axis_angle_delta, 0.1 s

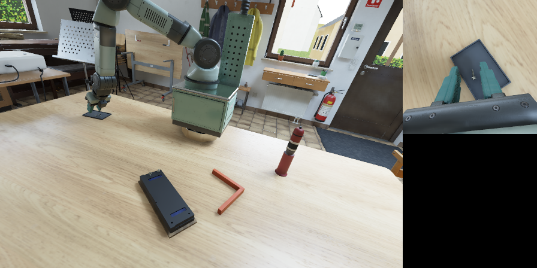R 157 -534 47, -16 -60 -78, -97 25 1, 36. Camera 804 249 458, -84 -25 -49, -35 93 12

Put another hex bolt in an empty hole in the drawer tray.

position: -0.5 -1.2 -0.3; rotation: -0.32 -0.07 0.95 3.3
